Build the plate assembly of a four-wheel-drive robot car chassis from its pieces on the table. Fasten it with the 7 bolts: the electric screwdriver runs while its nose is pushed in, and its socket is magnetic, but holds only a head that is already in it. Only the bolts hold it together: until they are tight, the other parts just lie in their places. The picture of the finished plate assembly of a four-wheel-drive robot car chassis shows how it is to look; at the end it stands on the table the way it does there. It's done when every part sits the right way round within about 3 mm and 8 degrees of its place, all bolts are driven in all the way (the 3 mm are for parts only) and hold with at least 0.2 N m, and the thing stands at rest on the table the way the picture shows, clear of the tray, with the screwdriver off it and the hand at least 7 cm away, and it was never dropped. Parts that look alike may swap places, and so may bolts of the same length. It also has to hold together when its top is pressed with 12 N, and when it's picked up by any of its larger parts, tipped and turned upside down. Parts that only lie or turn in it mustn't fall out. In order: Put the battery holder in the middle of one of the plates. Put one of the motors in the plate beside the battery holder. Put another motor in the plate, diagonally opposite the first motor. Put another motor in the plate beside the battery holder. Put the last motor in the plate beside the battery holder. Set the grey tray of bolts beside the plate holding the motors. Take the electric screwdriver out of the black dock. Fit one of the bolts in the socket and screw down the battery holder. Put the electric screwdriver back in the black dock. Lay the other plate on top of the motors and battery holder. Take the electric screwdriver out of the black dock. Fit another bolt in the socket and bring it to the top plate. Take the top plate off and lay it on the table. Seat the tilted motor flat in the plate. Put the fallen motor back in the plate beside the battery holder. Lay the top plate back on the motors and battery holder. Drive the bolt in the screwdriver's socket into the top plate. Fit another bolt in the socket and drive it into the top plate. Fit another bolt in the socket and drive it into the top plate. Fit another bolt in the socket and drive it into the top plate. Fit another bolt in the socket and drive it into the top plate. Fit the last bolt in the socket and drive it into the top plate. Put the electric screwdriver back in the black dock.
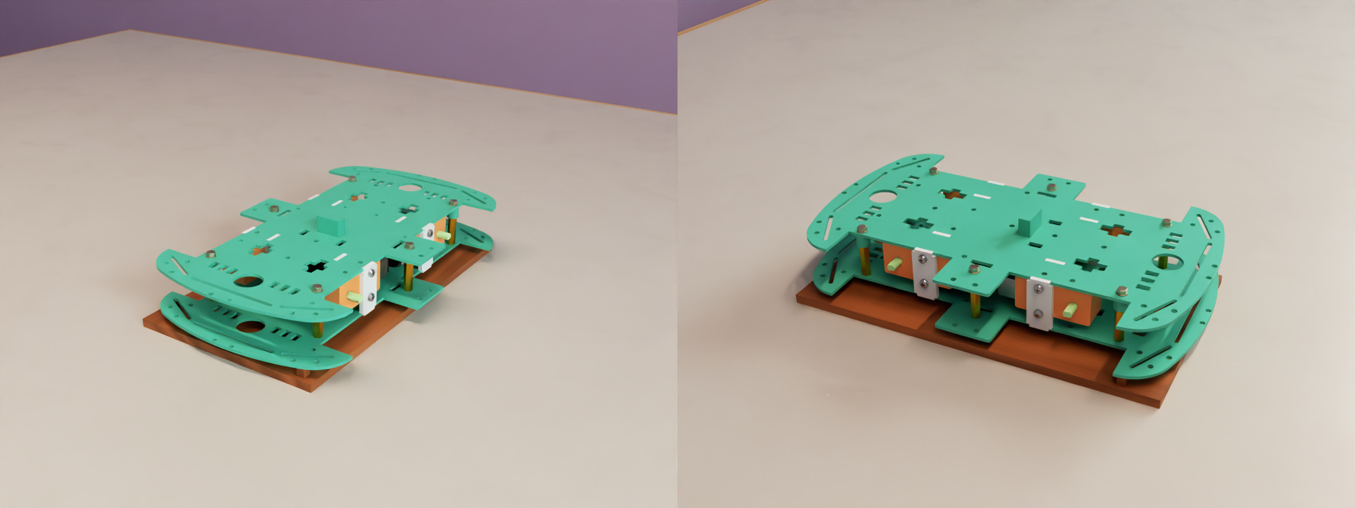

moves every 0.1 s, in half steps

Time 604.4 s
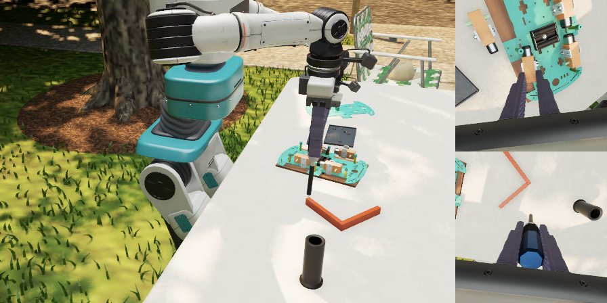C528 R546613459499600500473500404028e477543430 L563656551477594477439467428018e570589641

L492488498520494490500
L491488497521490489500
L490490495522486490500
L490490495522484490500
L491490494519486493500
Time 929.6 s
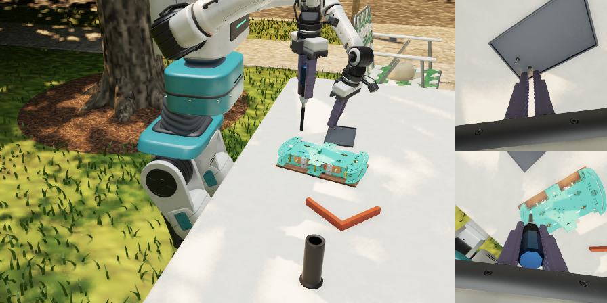C528 R555616553501600500536500407028e534523485 L589662599479596519433500426009e575557644

L501512502
L498508501
L498506501
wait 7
L500502500500500500491
hold
hold
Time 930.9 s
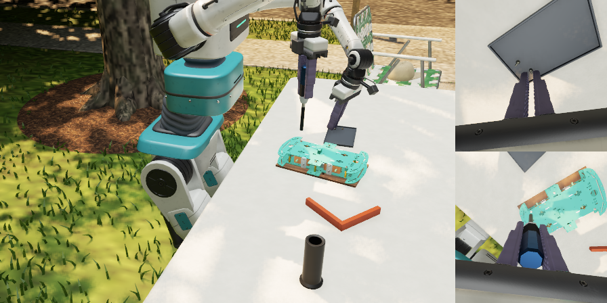C528 R555616553501600500536500407028e534523485 L589664599480596519433500426009e575558643

hold
hold
hold
hold
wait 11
R504498500502502499500 L500500500
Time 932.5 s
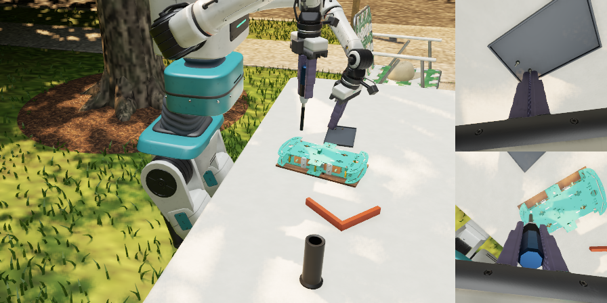C528 R555616553501600500536500407028e534523485 L589664599480596518433500426002e575558643

R510496501508506497500 L500496500
R519494504515514497500 L499486498497502499500
R532492506524524497500 L501476497493508500500
R549492506533532496500 L504474495487518501500
R562494508538536497500 L505474490478530502500
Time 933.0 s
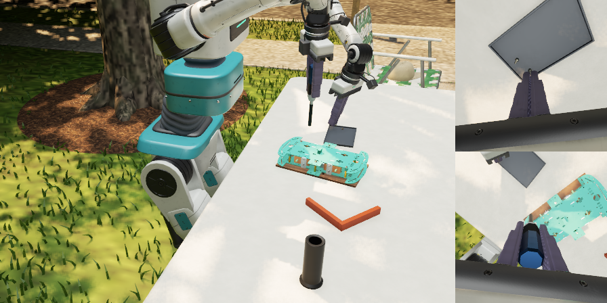C528 R563615554506598518519517403028e532526476 L589659598481597514427496431002e574556647

R572498508542536499500 L508478483469540501500
R576504511543536501500 L509482477464548499500
R573508510543536503500 L509488477462552496500
R564512511539532506500 L511492476461554492500
R550518515534526504500 L511492476462554489500
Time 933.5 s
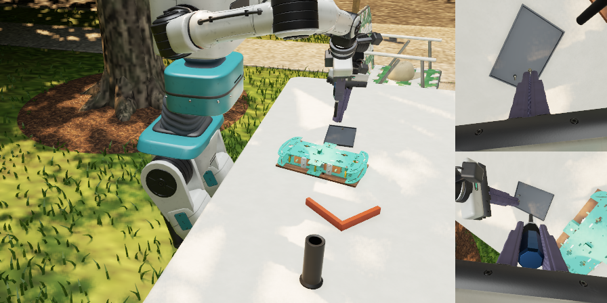C528 R582617557515584552487553416028e531542462 L592655593485598489405483475002e568558659

R535526521524518504500 L511494476463554486500
R521530525516510502500 L510496479463550483500
R513530527 L508498483468542483500
R507526522 L506498487477532486500
R504518514 L503498491485522491500
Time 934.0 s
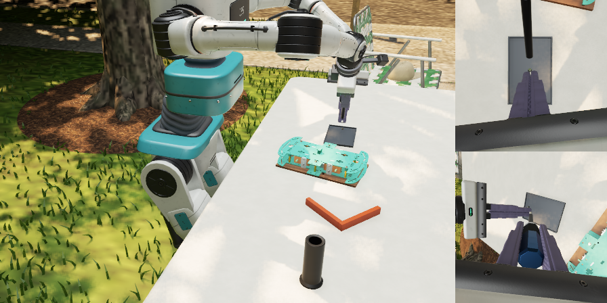C528 R588624563519577560479563426028e534552464 L594654588489594466402495519002e562562668

R503510508 L501500494491512494500
hold
hold
hold
hold
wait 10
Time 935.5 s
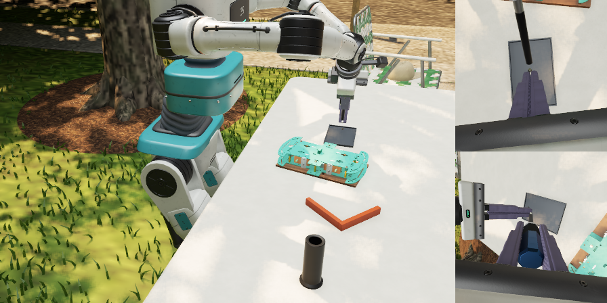C528 R589626564519578560479563425028e535552465 L594654587490592462404500526002e561563669

R500500500501502502500
R501504502504518514500
R502510506509536530500
R504512509511546536500
R503512508509548537500
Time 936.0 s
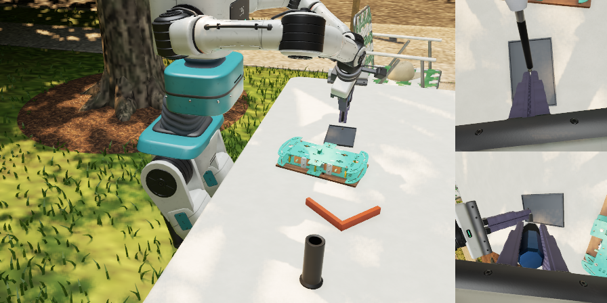C528 R589628566518578560451560437028e536551467 L594654587490592462404500526002e561563669

R503506505506532525500 L500498500
R500504504
R501502502496480486500
R499500503490452462500
R499500503486436449500 L500498500
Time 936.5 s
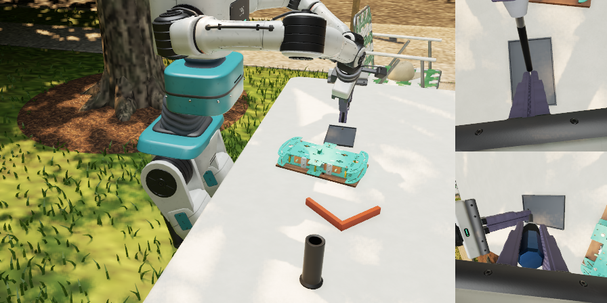C528 R590629567519578560462562431028e536552468 L594654587490592463404500526002e561563669

R498500501485432448500
R500500500484430446500
R498500501485434448500
R500498500495478484500
R501500502508534528500e503482508
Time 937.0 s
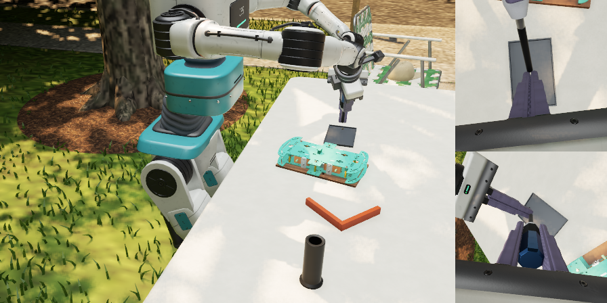C528 R590629567519577561518558421028e536558466 L594653587490592462404500526002e561563669

R500500500514564551500 Le503496498
R498498501514570555500
R497498499514570555500
R496502498515566552500
R498502497505520518500
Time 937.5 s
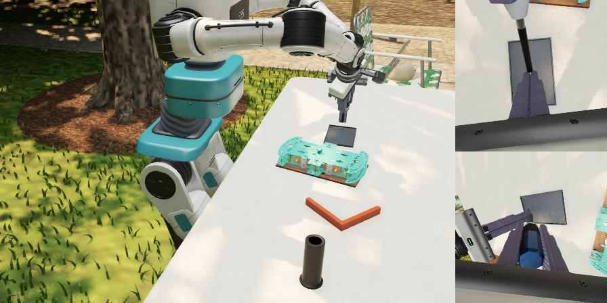C528 R589630567519578560440557444028e536550469 L594653587490592462404500526001e561562669

R501500497491464475500
R503500501485436450500
R504498502484430446500
R502496503483430444500
R500496504485434448500
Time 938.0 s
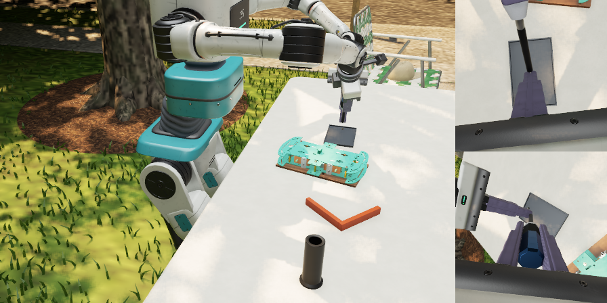C528 R590629567518578560503561421028e536557468 L594653587490592462403500526000e561562669

R498496504494476480500
R496498500508530523500
R497502499515558545500
R500504500514560548500
R501502502507534526500
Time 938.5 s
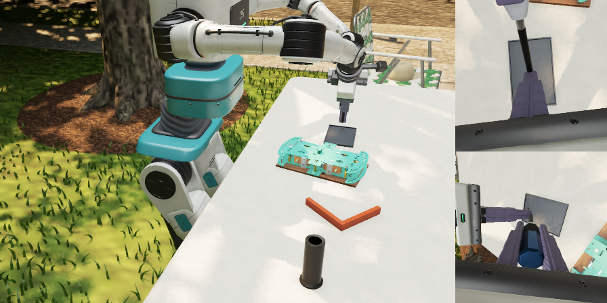C528 R590630567519578560474563427028e536555468 L594654587490592463404500526000e561562669

R500502500500500500500
R499498498497490492500
R500496496
hold
hold
R500498500
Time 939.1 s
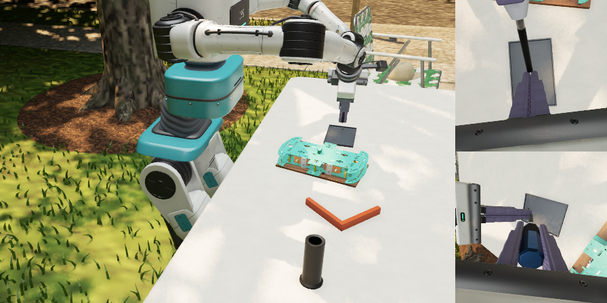C528 R590629567519578560478563425028e536555468 L594653587490592462404500526002e561562669

hold
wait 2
R500500500
R500504500 L500502500500502500514
L500502500500502500508
L500500500500500500500
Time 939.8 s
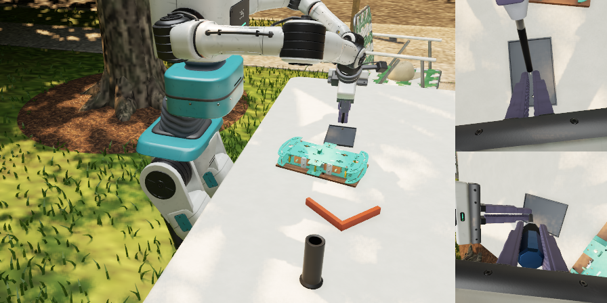C528 R590630567518578560478563425028e536555468 L595654587490592462404500527016e561563669

hold
hold
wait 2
R500498500502500499500
hold
hold
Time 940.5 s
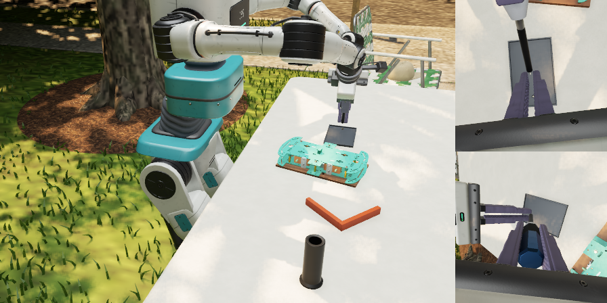C528 R590630567519577560478563426028e536555468 L594654587490592462404500527009e561563669

hold
hold
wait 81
R498496497 L500498500
R497490492 L500494500
R494482487497498499500 L495486496498502501500
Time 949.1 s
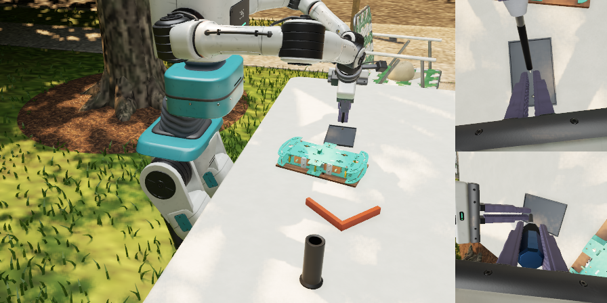C528 R589629566519578560478563425028e536555467 L594653587490592462404500527009e561562669

R486472483494494499500 L491478489498506504500
R475464476487486494500 L484472475496512505500
R463462469479478490500 L476470459493516504500
R449462461472470490500 L465472446493518507500
R436462456466464488500 L460474438491518508500
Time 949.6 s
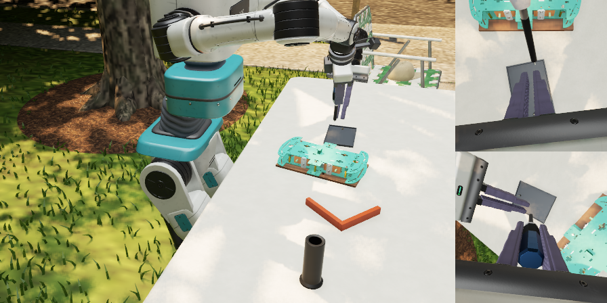C528 R579619557514587548499548412028e532544464 L588645576480589459408497540009e564562666

R428466454466462488500 L457480433491518508500
R423472454469460492500 L456484431490518506500e525500460
R420480454468460494500 L455488429492516505500
R420486454469460496500 L454488425492516505500
R422494453468458499500 L454492425490516506500
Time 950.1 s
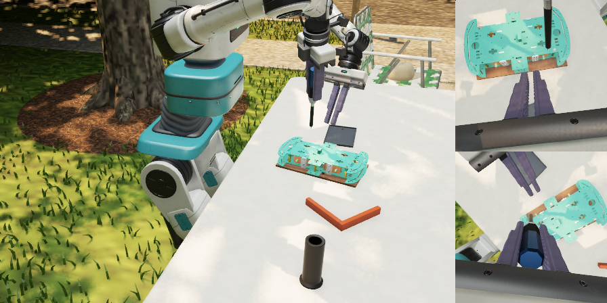C528 R558613544508597523537519409028e525530462 L575641556467584457416496555009e571563654

R428498454468456502500 L455496427490514506500
R438506459472460504500 L454498425490516506500
R449514469476464503500 L451500424488516508500e520520442
R467522478482474505500e506498520 L454504425485516507500
R482526488488484503500 L457510430485518507500
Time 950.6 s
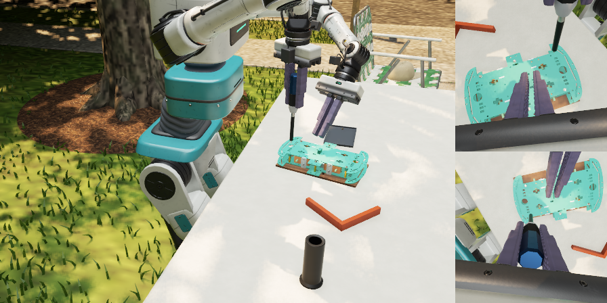C528 R545617536501600502564501423028e524527465 L562641535455576454427497568009e576569638

R494522494496492500500 L462518441487516506500
R496518498 L467526452489514505500
R499508498500500500500 L478526466491510504500
L488526481494506502500
R499498503 L496520493
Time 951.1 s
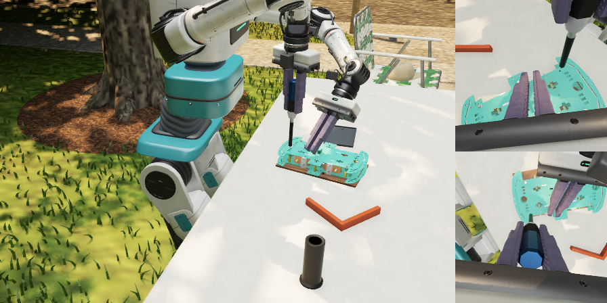C528 R544620535501600501566500425028e526527466 L556648526447571454434500575009e576578627

L501514497
R500498500
hold
hold
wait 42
R500500500
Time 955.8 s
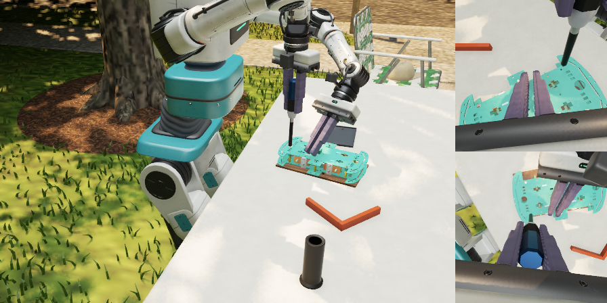C528 R544620535501600501566500425028e526527466 L556650525447571453434500575009e576579627

R500504500 L500504500
R500510500 L500506500
R502512499 L500510500
R502510499 L499512498
R500506500 L499510498
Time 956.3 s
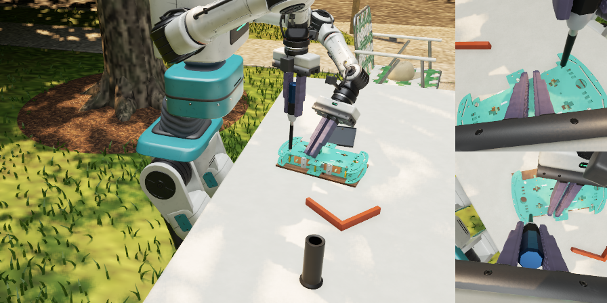C528 R544623535501600501566500425028e527528466 L556651525447571453434500575009e576580626

L498506501498500501500
R500502500
hold
hold
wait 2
R499500498
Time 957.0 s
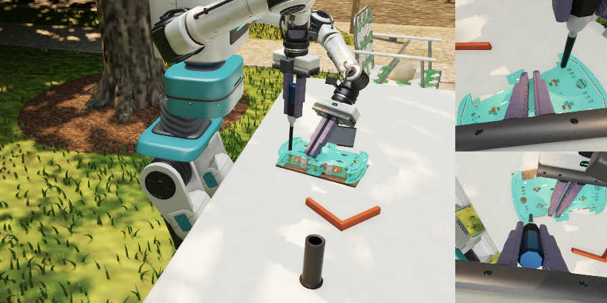C528 R544623535501600501566500425028e527529466 L556651525447570452434501575009e576581627

R501500497
hold
R503500501
R501500502
R498498501
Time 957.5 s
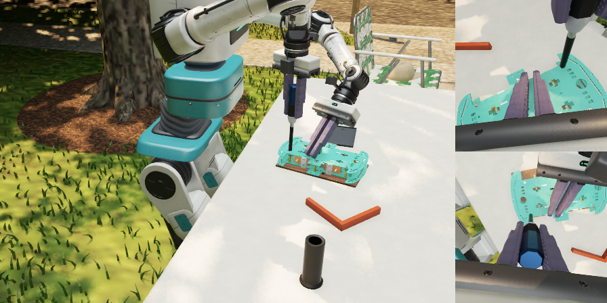C528 R544624535501600501566500425028e527529466 L556651525447570452434501575009e576581627

hold
R499498498
hold
R503500501
hold
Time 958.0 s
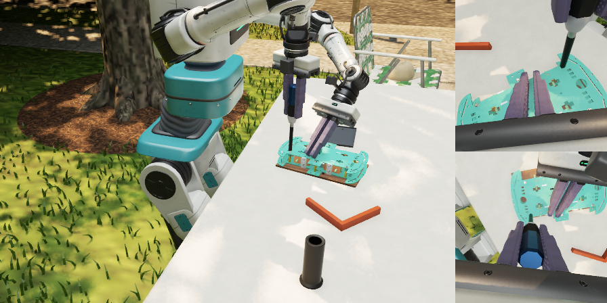C528 R544624535502600501566500425028e527529466 L556651525447570452434501575009e576581627

R501498502
R499500503
hold
R500502500
hold
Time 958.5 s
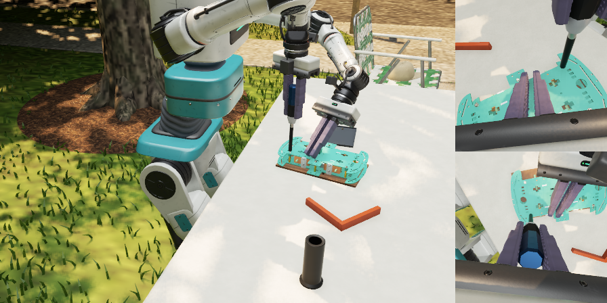C528 R544624535501600500566499425028e528529467 L556651525447570452434501575009e576581627

hold
hold
hold
hold
hold
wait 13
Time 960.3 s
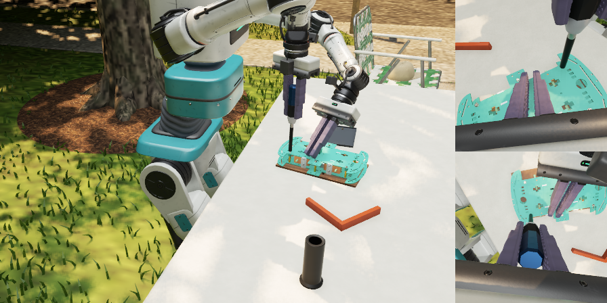C528 R544624535501600500566499425028e528529467 L556651525447570452434501575009e576581627

hold
hold
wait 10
R500500500
R500504500
R500508500
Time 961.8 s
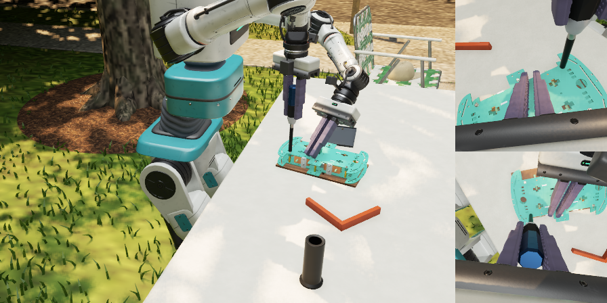C528 R544625535501600501566499425028e528529467 L556651525447570452434501575009e576581627

R502510499
R502514499
R502516499
R502516499
hold
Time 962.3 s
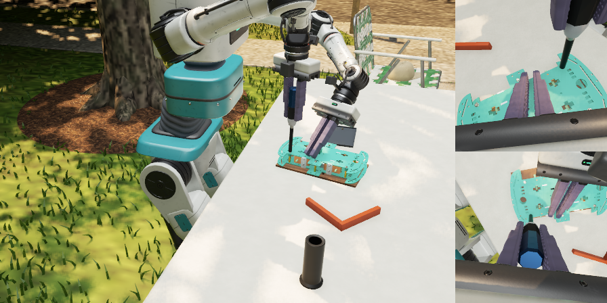C528 R544626535501600501566500425028e528530466 L556651525447570452434501575009e576581627

R500516500
hold
hold
hold
hold
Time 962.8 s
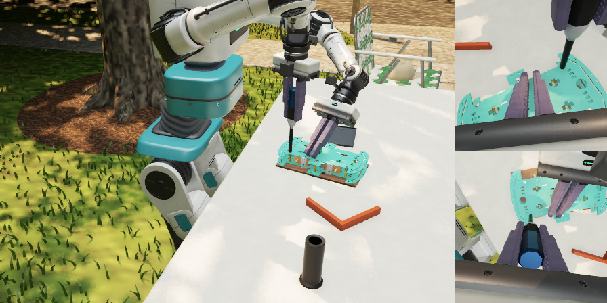C528 R544626535501600500566499425028e528530467 L556651525447570452434501575009e576581627

hold
hold
hold
hold
hold
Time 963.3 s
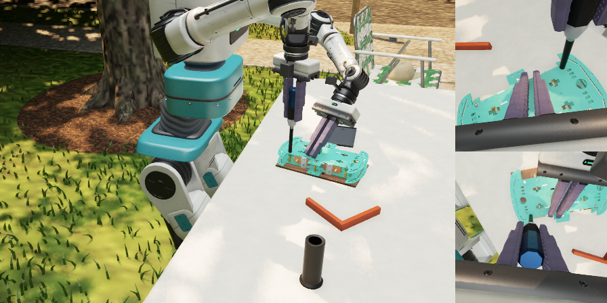C528 R544626535501600501566500425028e528530467 L556651525447570452434501575009e576581627

hold
R500516500
R500518500
hold
hold
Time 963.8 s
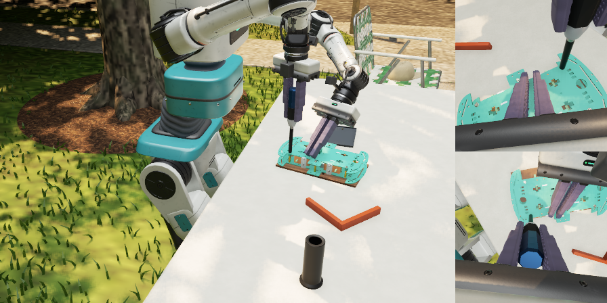C528 R544626535501600500566499425028e529530467 L556651525447570452434501575009e576581627

hold
hold
hold
R500518500
hold
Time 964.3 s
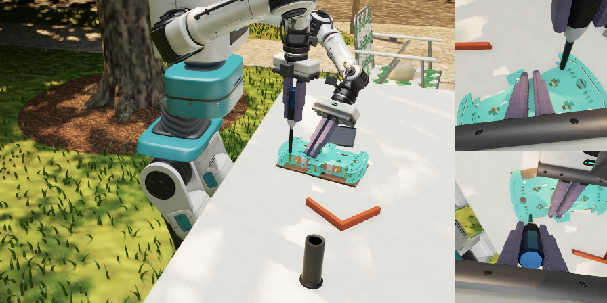C528 R544627535501600500566499425028e529530467 L556651525447570452434501575009e576581627

hold
hold
hold
hold
hold
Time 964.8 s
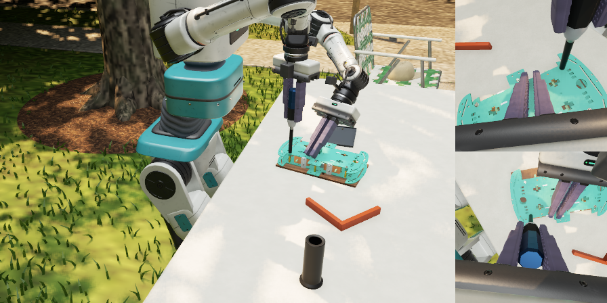C528 R544627535501600500566500425028e529531467 L556651525447570452434501575009e576581627

hold
hold
hold
hold
hold
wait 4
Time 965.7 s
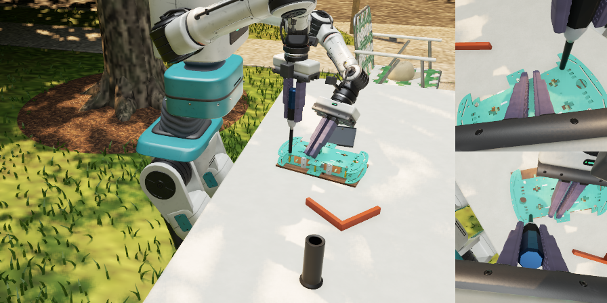C528 R544627535501600500566500425028e529531467 L556651525447570452434501575009e576581627

hold
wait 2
R500512500
R500508500
R500500500
R500490500
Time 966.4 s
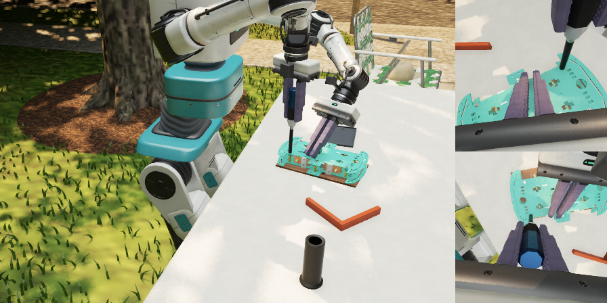C528 R544626535501600500566499425028e528530467 L556651525447570452434501575009e576581627

R501482502
R501472502 L500502500
R500462500 L498490501
R500464500 L498480501
R500472500e491482501 L500478500
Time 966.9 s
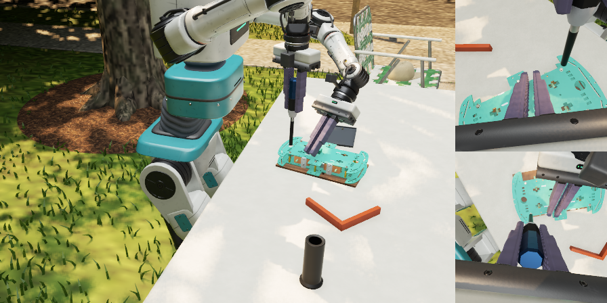C528 R544619535502600501566500425028e526527465 L556649525447570453434501575009e576579627

R500480500 L500482500
hold
L500498500
hold
hold
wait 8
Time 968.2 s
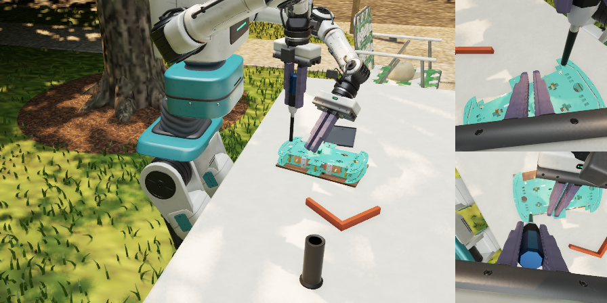C528 R544616535501600501566500425028e525526466 L556647525447570453434501575009e576578627

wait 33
L501498502502500499500
L505492508507498500500
L509486518516494499500
L517480534528492499500
L524476551537488498500
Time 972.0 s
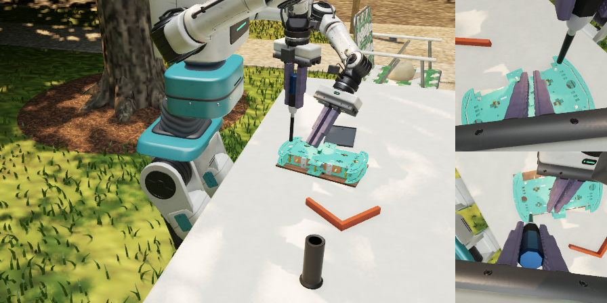C528 R544616535501600501566500425028e525526466 L558644530449576460431492572009e577572627

L532472565543486496500
L539472575546484494500
L544478579545482492500e501434497
L544486583544484491500
L545492585541484490500
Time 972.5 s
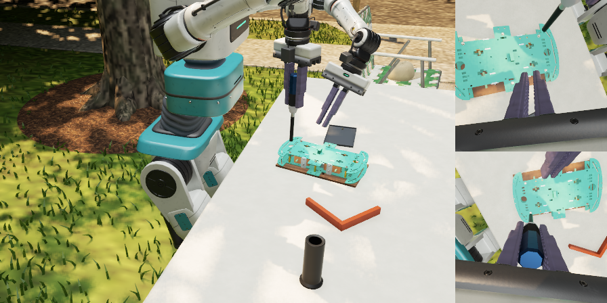C528 R545616535502600501566500425028e525525466 L569637550458590487420470552009e578555628

L544498586540484488500
L545504585539484487500
L544508583536482486500
L543512582534482483500e494476499
R500498500 L545516581535484480500
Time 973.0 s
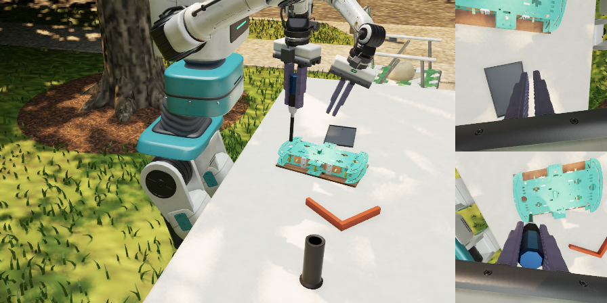C528 R544616535501600501566500425028e525525466 L581639574470594514409467525009e577547630

L542520580535484480500
L541524578534482478500
L541532576534482476500e503510491
L542536568535482473500e506532491
L535538558530484473500e506540491
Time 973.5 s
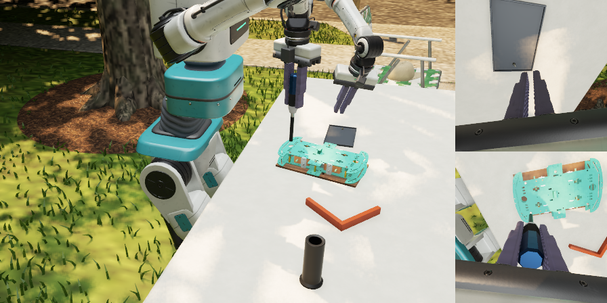C528 R544616535501600501566500425028e525526465 L593647595485590541401484500009e577549628

L526534548527488475500e505538490
Re502494503 L516526532519490481500
L509518518511494488500e504522495
L505508508506498494500
hold
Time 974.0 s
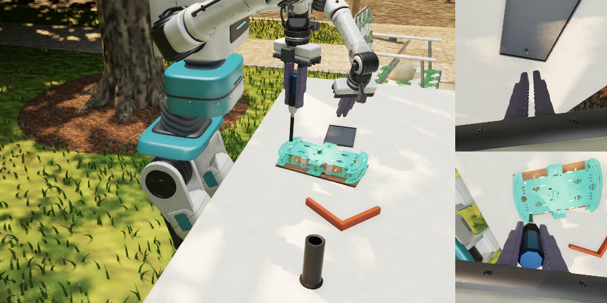C528 R544616535502600501566500425028e525525466 L597653603494584554401500490009e578556626

hold
hold
hold
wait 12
L499504498500498500500
L500510496500494500500
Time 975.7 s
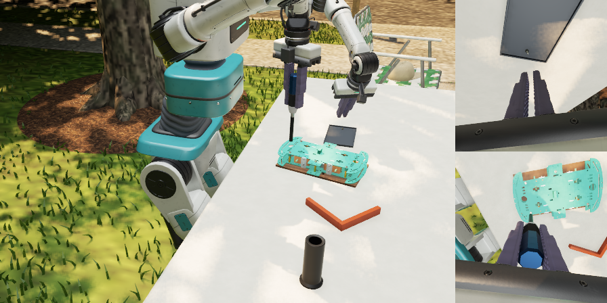C528 R544616535501600501566500425028e525525466 L597654603494584554401500489009e578556626

L501518490500490500500
L503528486500488500500
L500532486500488500500
L501528490500490500500
L500522496
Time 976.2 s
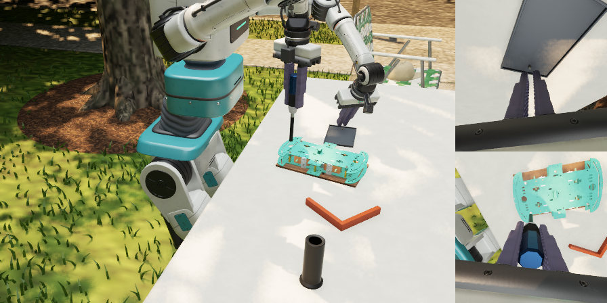C528 R544616535501600501566500425028e525525466 L597661600488584553402499479009e578563621

L499516498
L500510500
L502506499
L500504500
hold
hold
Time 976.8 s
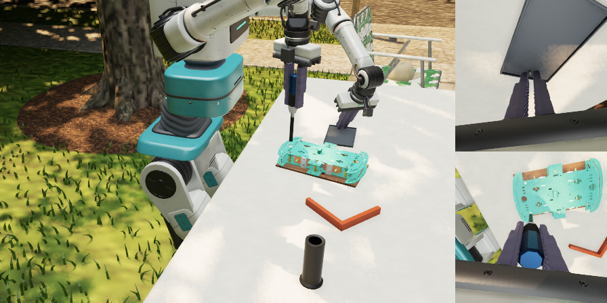C528 R544616535501600501566500425028e525525466 L597663600488584553402500479009e578565620

L500502500500500500491
hold
hold
hold
hold
L500500500
